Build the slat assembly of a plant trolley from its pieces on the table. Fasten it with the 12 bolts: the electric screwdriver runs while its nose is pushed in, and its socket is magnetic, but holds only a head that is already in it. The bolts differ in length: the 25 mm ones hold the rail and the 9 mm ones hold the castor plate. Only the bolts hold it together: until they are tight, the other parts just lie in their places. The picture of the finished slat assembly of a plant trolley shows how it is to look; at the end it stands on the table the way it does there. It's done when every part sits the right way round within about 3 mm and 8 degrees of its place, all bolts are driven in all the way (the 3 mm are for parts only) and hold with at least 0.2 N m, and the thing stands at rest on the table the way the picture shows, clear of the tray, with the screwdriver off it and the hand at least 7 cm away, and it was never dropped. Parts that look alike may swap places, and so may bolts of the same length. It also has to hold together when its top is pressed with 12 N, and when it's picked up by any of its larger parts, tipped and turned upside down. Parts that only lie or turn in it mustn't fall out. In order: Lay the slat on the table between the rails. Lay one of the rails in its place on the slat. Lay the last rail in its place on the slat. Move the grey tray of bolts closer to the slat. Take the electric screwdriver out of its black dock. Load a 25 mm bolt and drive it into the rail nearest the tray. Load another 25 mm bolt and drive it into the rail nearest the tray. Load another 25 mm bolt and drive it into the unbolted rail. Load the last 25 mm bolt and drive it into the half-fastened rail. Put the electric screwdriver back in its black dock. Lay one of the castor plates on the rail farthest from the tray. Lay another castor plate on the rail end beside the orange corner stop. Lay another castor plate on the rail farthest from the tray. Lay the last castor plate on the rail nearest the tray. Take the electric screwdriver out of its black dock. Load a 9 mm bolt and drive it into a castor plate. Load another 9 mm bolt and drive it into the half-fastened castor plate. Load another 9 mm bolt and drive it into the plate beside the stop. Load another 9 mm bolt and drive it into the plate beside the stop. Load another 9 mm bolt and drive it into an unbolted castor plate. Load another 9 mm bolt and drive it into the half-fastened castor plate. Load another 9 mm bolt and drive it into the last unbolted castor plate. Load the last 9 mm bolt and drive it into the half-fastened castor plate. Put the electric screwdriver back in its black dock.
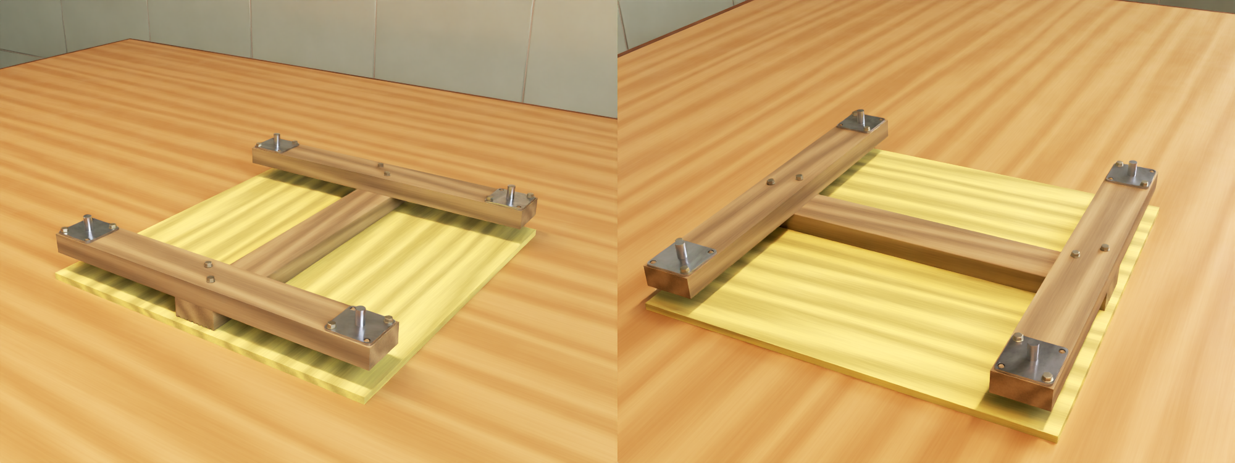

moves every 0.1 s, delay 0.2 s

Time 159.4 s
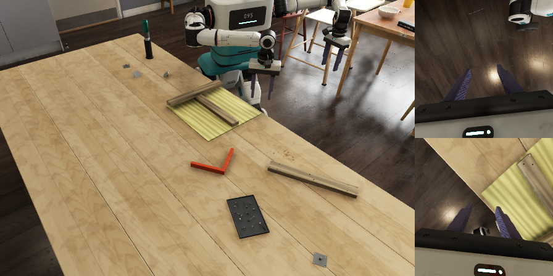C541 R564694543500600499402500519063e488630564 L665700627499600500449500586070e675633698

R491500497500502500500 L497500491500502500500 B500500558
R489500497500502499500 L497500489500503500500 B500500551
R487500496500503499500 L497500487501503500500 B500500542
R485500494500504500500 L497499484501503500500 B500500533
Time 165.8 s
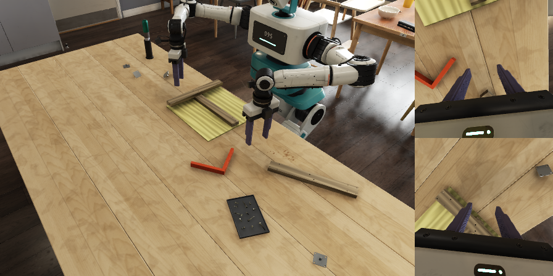C541 R465694583499600500524501597063e478631657 L544700478500600501588500547070e619623469

R502500489500498500500 L510500495500498500500 B500500466
R501500489500498500500 L510500495500497500500 B500500472
R501500489500497500500 L510500495500497500500 B500500477
R501500489500497500500 L511500495500498500500 B500500483
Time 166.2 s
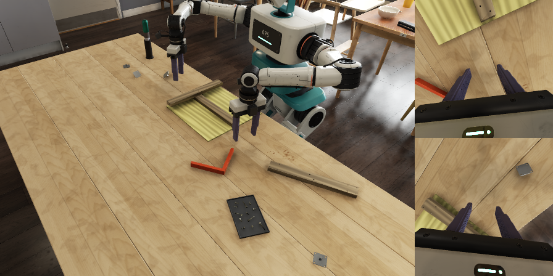C541 R464694592499600500531501595063e484631665 L535699483500600500591500540070e609624467

R501500488500498500500 L511500495500498500500 B500500489
R501500488500498500500 L511500494500497500500 B500500495
R501500488500497500500 L510500494500497500500e511499500
R501500490 L509500496500498500500
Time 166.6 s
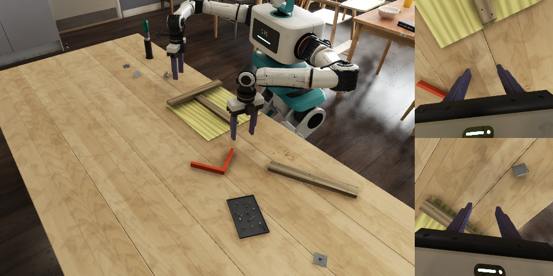C541 R464694592499600500531501595063e485631665 L535699482500600500591500541070e609625466

R501500494500499500500 L506500498
hold
R500500499 L501500499
hold
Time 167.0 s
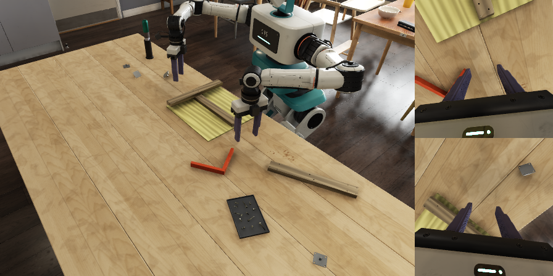C541 R465694589499600500529500596063e485631662 L538699481500600500591500542070e612625466

hold
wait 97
L500500500500500500496
L503500498500499500500
L506499495500498500500
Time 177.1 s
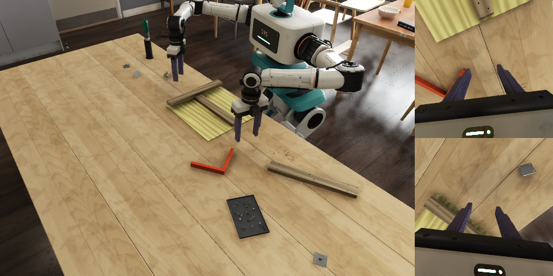C541 R464694589499600500529500596063e485631662 L538699481500600500591500542070e612625466

L513498489500495500506
L519497483500493500500
L527497477500490500500
L534498472500488500500
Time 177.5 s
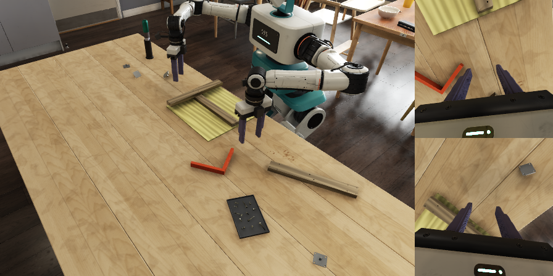C541 R464694589499600500529500596063e485631662 L544699476500600500587500549066e619628466

L538498469500487500500
L538497468500486499500
L538497468499486499500
L540498468499487499500
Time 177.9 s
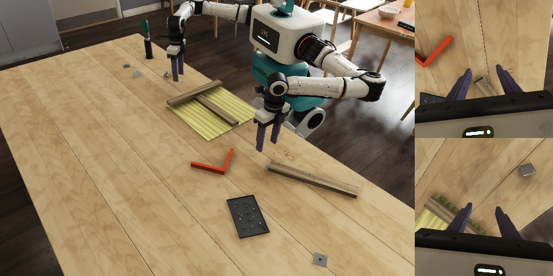C541 R465694589499600500529501596063e485631662 L558698464499600501578500563066e632634467

L540498467500486499500
L538497467500486499500
L537499469499487499500e516516509
L536502471499487499500
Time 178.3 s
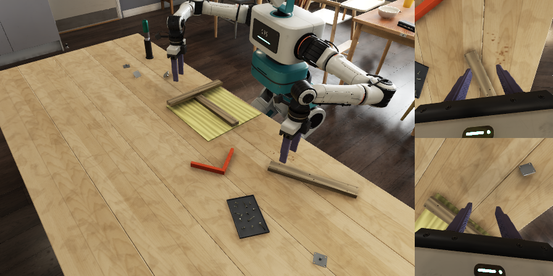C541 R464694589499600500529501596063e485631662 L577696448499600501560500580066e647644473

L531506474499488499500
L524509479499491499500
L515509486500494499500
L507508493500496500500
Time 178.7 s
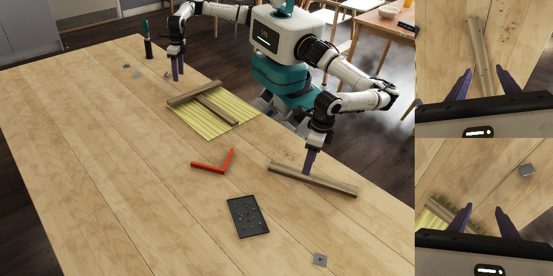C541 R464694589499600500529501596063e485631662 L590698437499600500547500588066e652649476

L503505497e501505502
hold
hold
hold
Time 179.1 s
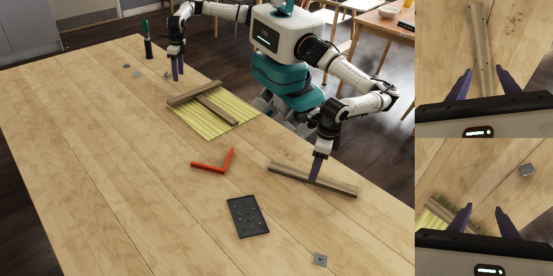C541 R464694589499600500529500596063e485631662 L593701434499600500542500591066e653650477

hold
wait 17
L499501500
L498508502
L498516503
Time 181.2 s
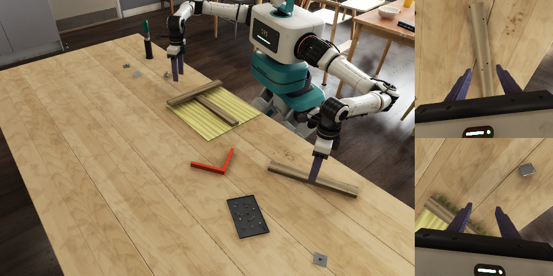C541 R464694589499600500529500596063e485631662 L593701434500600500542500591066e653650477

L499520502
L500519501
L501514501
L501508501
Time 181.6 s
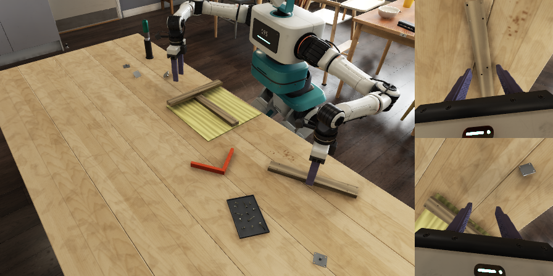C541 R464694589499600500529500596063e485631662 L592708435500600500542500591066e654651477

L500504500
hold
hold
L500499500500500500460
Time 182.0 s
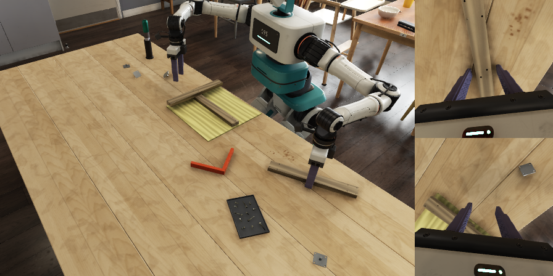C541 R464694589499600500529500596063e485631662 L592711435500600500542500591066e654651478

L500499500500500500460
L500500500500500500460
L500500500500500500460
L500500500500500500460
hold
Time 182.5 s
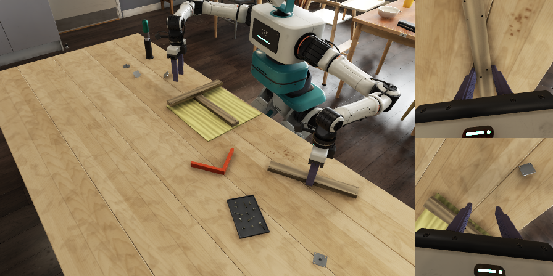C541 R464694589499600500529500596063e485631662 L592711435500600500542500591040e654651478

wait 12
L500499500
L499496501
L498492502
L495487505499497500500
L491482511500494500500
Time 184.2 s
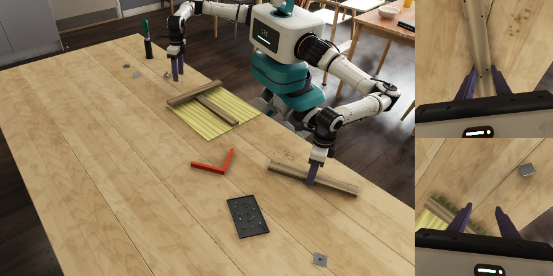C541 R464694589499600500529500596063e485631662 L592709436500600500542500591040e654651478

L484481521500490500500e494499496
L478483529500486500500
L472486535500484500500
L468490540501483500500
